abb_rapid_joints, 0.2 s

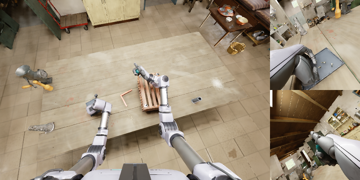R joints 20 -5 81 99 -67 -14, 547 35 330, -24 97 2, 88 21 44, 0, tips 68 94 79, 21 33 70, 5 29 64, -10 29 62, -27 40 72. L joints -2 0 80 -39 -86 124, 369 388 16, 19 9 -98, 41 -91 0, 1, tips 16 -35 108, 22 -58 110, 5 -43 74, -11 -40 66, -27 -37 60. Torso joints 702. Base. Head 0 69. Camera 216 0 869, 36 0 -93, 0 -100 0
T_ROB_R: MoveAbsJ [20.4,-4.6,81.5,98.5,-66.7,-14.2], vmax, fine, tool0;
T_ROB_R: g_MoveTo 0.0;
T_ROB_R: Set_thumb [67.8,94.4,79.3];
T_ROB_R: Set_index [20.6,33.1,70.2];
T_ROB_R: Set_middle [5.0,29.5,63.6];
T_ROB_R: Set_ring [-10.4,28.6,61.5];
T_ROB_R: Set_little [-27.4,40.5,71.7];
T_ROB_L: MoveAbsJ [-2.1,-0.4,80.1,-38.6,-85.9,123.6], vmax, fine, tool0;
T_ROB_L: g_MoveTo 0.6;
T_ROB_L: Set_thumb [15.8,-35.2,108.5];
T_ROB_L: Set_index [21.9,-58.1,109.5];
T_ROB_L: Set_middle [5.0,-43.5,74.2];
T_ROB_L: Set_ring [-11.3,-40.3,66.1];
T_ROB_L: Set_little [-27.0,-37.5,59.8];
Set_torso [701.6];
Set_base [0.0,0.0,0.0];
Set_head [0.0,68.8];

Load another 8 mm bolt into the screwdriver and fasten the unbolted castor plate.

T_ROB_R: MoveAbsJ [20.5,-4.6,81.6,98.2,-66.8,-14.1], vmax, fine, tool0;
T_ROB_R: g_MoveTo 0.4;
T_ROB_R: Set_thumb [64.2,95.1,79.6];
T_ROB_R: Set_index [20.7,34.7,65.3];
T_ROB_R: Set_middle [5.0,32.8,58.3];
T_ROB_R: Set_ring [-10.4,31.2,57.6];
T_ROB_R: Set_little [-27.5,41.0,69.0];
T_ROB_L: MoveAbsJ [-1.1,-0.1,78.3,-38.3,-85.6,124.4], vmax, fine, tool0;
T_ROB_L: g_MoveTo 0.3;
T_ROB_L: Set_thumb [15.9,-35.5,108.5];
T_ROB_L: Set_index [22.1,-57.5,109.6];
T_ROB_L: Set_middle [5.0,-43.5,73.8];
T_ROB_L: Set_ring [-11.4,-40.3,66.2];
T_ROB_L: Set_little [-27.3,-37.5,59.2];
